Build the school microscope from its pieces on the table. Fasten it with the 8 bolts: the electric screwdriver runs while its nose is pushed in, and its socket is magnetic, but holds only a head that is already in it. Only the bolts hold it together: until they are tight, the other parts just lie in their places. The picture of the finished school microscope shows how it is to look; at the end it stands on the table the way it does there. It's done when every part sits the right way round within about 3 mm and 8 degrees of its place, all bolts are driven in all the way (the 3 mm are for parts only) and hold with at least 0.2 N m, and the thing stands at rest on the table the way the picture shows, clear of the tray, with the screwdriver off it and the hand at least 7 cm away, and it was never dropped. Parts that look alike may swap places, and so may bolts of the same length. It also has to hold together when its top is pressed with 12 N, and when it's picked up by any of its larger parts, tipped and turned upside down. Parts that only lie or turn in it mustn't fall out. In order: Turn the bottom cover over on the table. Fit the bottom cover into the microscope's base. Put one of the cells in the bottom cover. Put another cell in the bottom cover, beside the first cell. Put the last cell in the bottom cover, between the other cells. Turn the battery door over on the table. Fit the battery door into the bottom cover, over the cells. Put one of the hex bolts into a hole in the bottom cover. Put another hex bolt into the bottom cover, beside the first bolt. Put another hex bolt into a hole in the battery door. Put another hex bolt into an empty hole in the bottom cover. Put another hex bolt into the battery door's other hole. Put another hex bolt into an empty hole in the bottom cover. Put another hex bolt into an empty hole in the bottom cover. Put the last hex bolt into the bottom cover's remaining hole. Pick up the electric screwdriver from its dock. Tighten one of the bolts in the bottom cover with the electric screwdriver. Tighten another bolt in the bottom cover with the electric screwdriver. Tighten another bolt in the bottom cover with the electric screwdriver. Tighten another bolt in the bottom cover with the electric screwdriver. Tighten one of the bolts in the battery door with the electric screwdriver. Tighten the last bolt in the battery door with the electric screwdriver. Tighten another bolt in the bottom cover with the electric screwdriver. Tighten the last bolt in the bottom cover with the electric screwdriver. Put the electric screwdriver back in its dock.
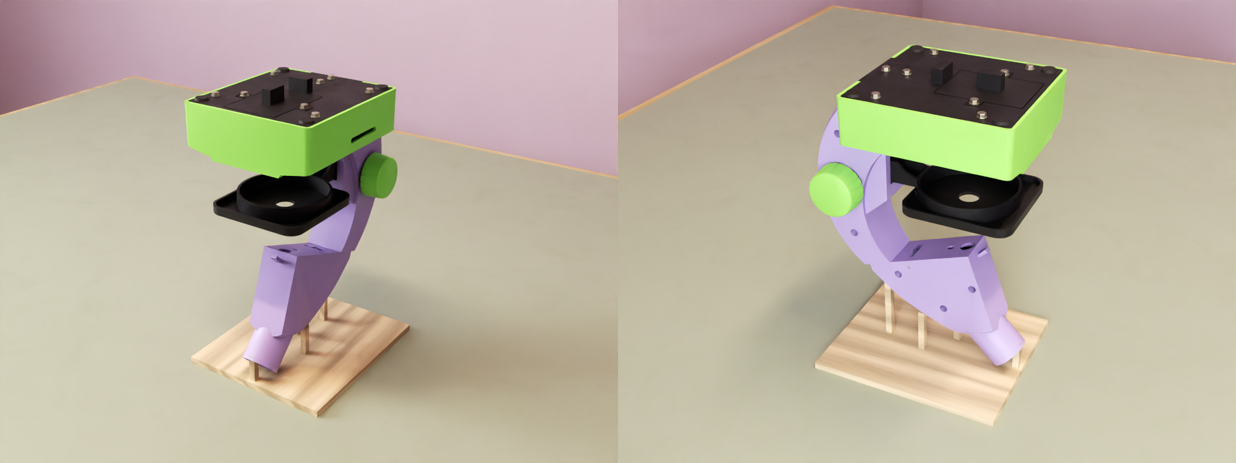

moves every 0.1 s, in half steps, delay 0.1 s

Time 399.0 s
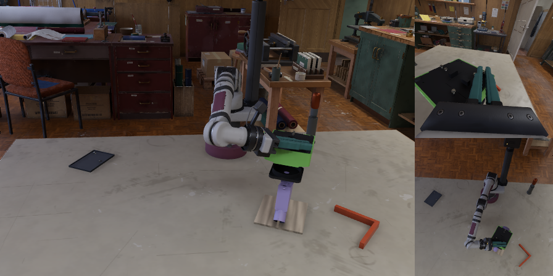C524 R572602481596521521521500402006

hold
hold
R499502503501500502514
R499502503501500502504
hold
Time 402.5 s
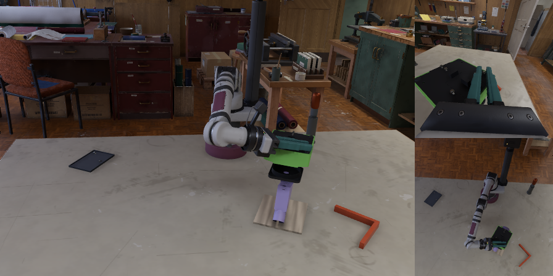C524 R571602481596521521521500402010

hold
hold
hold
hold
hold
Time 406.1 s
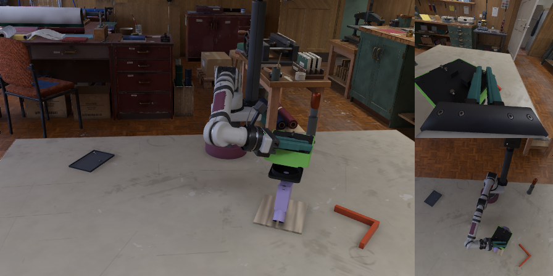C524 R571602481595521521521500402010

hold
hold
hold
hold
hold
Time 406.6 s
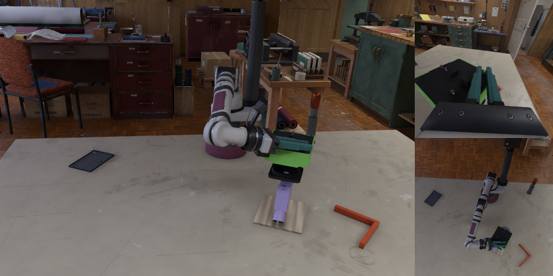C524 R571602481595521521521500402010

hold
hold
hold
hold
hold
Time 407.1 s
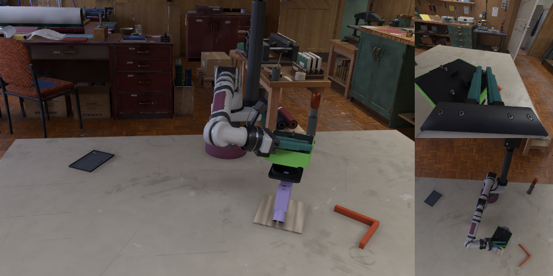C524 R571602481595521521521500402010

hold
hold
hold
hold
hold
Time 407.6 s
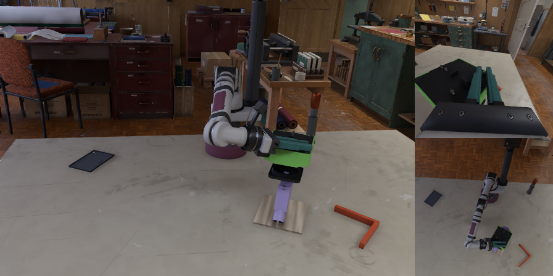C524 R571602481596521521521500402010

hold
hold
hold
hold
R500498500
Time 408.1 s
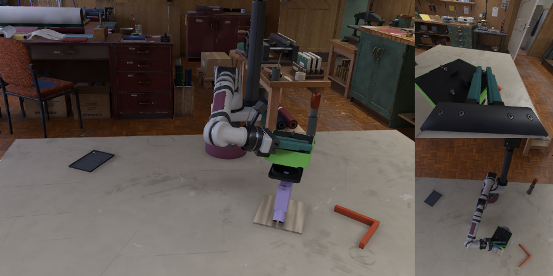C524 R571602481595521521521500402010

R500494500
R498486501
R496478500
R482472495502504504500
R466472491503508507500
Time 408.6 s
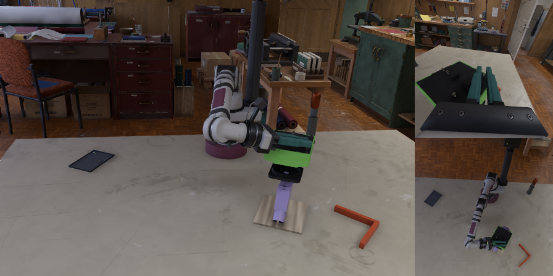C524 R571599481595521521521501402010

R446480487507514510500
R427492482509520516500
R409504483513522519500
R401514484513524519504
R396522487513526519500
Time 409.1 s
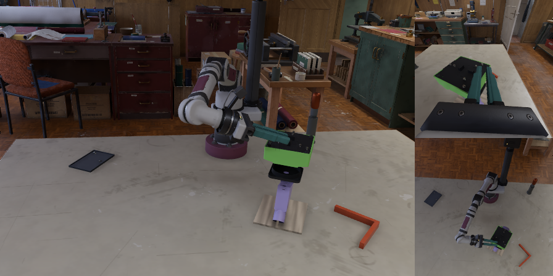C524 R553597477594532508505510401010

R395526490515528520500
R395532494515528520500
R397534499515528520500
R397538504516528517500
R397538508516528517500
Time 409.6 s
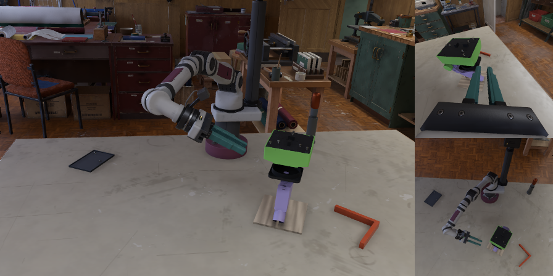C524 R526604474588547490478521405014

R396538513516530517500
R395536516518530516505
R397536519518530516500
R399538523518530516500
R399540529520530515500
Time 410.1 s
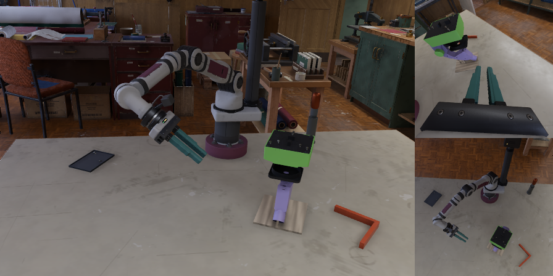C524 R500614477576560477451530418019

R401538533519532513500
R401538539519532513500
R403536543519532513500
R404538545521532513500
R407538547521532513500
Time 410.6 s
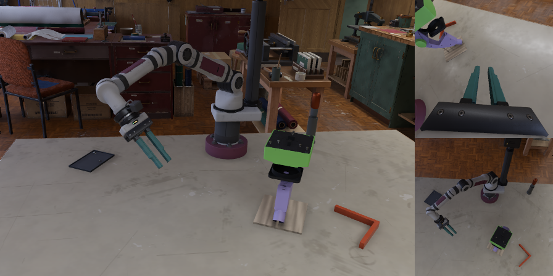C524 R474624486561572468428535440019

R411538552521534513500
R413538556520534511505
R416538561520534511500
R417536565520534511503
R421536568520534511500
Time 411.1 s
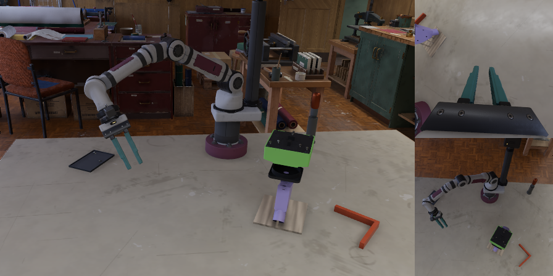C524 R451634500545583466411536471024

R421538570521534508500
R425538572521536508500
R427536578521536508500
R431536581521536508500
R434538584521536508503
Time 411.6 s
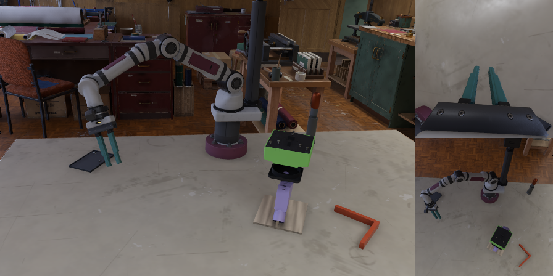C524 R430643519528591469405532506022

R440538588520536506500
R444536590520536506500
R447536593522538506500
R450538594522538506500
R454536594522536506500
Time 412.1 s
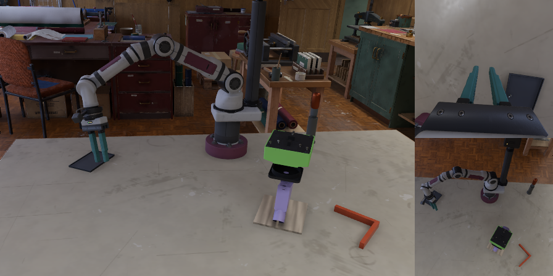C524 R415653542515596478412523541025

R459536595521536504500
R465532590519534505500
R470528581517530504500
R477522562514524502500
R485516541510516502500
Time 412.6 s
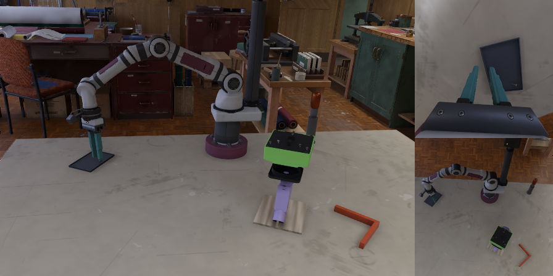C524 R405661564508599490428513568025

R493510523507510501500
R498504510
hold
hold
hold
hold
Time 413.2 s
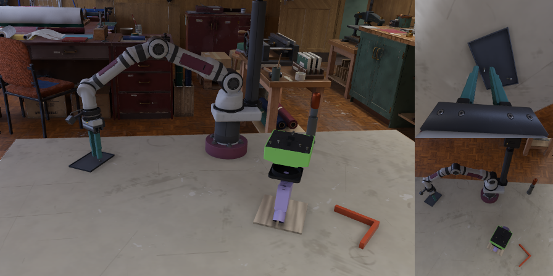C524 R403663569507600493432509573025

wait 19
R500504500500500500492
R500510500
R500516500501502502485
R501520502
R503520501
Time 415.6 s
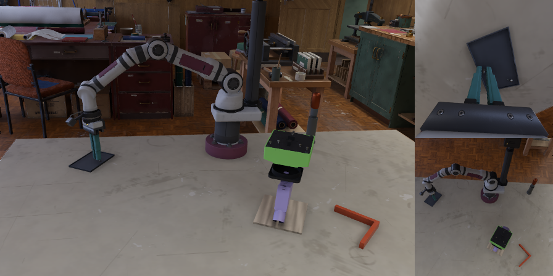C524 R403665569506600494432509573010

R501516502
R500510500
hold
R499500498500500500490
hold
hold
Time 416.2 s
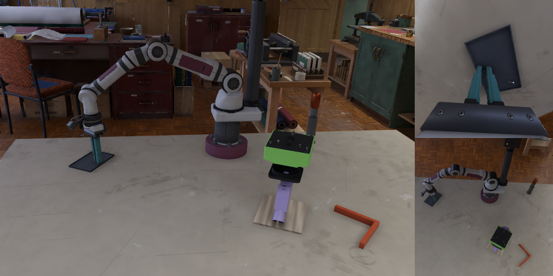C524 R404668569506600494432509573010

R500502500
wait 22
R500500500
R500496500
R500488500
R505478491498496501500
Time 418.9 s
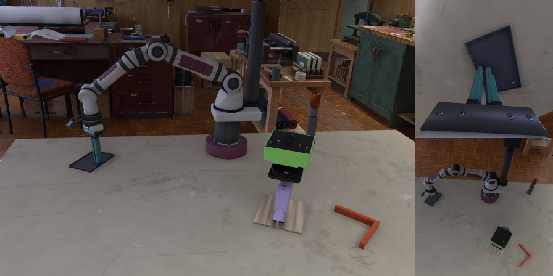C524 R404667569506600494432509573006

R512468477496492500500
R521462458490484498500
R531462441486476498500
R543462424481468497500
R552462414479464498500
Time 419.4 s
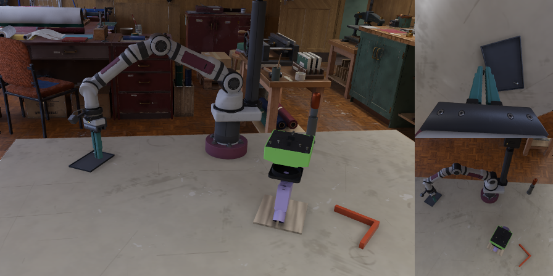C524 R408660561507599489425513565006

R558462409477462497500
R563464409476462495500
R568466411476462495500
R571464414476462495500
R574464419476460495500
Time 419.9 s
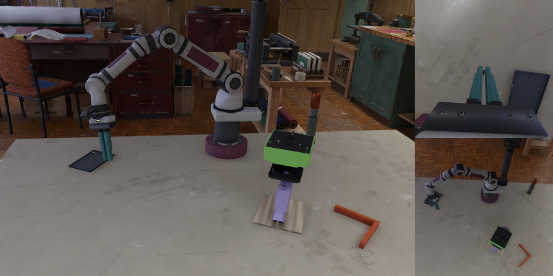C524 R423650538515596474409523534006

R577462422475460493500
R583462426475460493500
R587460429474462492500
R587462435476462491500
R591460438476462491500
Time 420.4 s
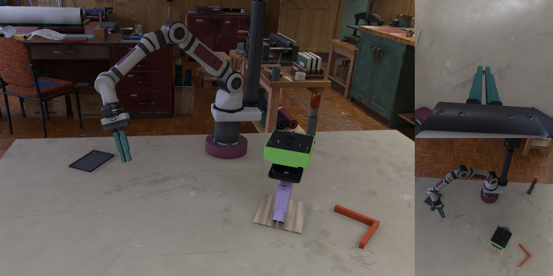C524 R444640519529588463405530497006

R593462444476462491500
R597460446474460490500
R599458452475460489500
R601458457475462489500
R604456463475462487500
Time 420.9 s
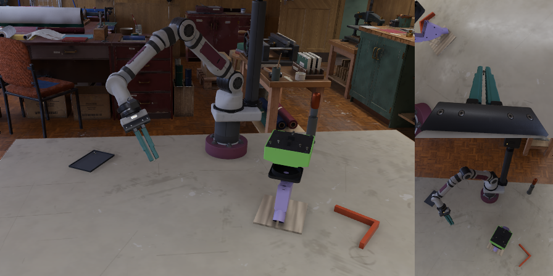C524 R468630505548578460415532459006

R606454468474462485500
R607454475476462484500
R605454480476464484500
R605456484476464484500
R607456490475464483500
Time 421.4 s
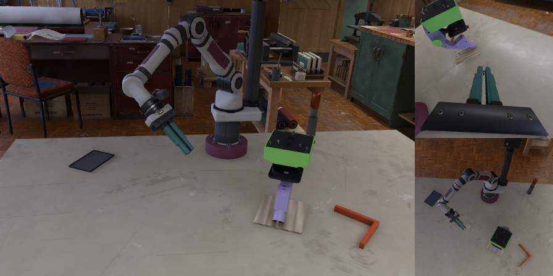C524 R496618498568563464436527428006

R608454496477464482500
R607454501477464482500
R607456505476464480500
R610456511478464479500
R607456519479466477500
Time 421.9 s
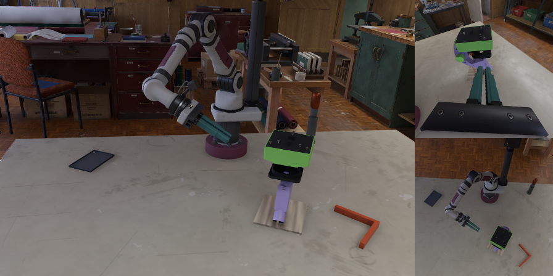C524 R523606498585546476465517408006

R602460523479466477500
R594466524481468478500
R585476524482472479500
R566488521486478484500
R547500518493484488500
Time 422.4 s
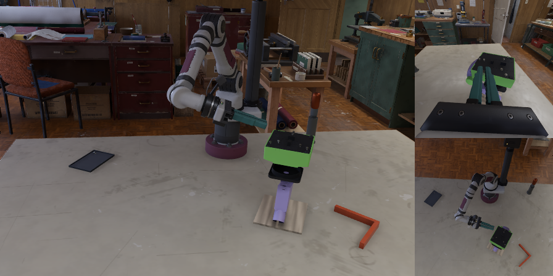C524 R548597504596527496494504400006

R525508511497492493500
R511510504
hold
hold
hold
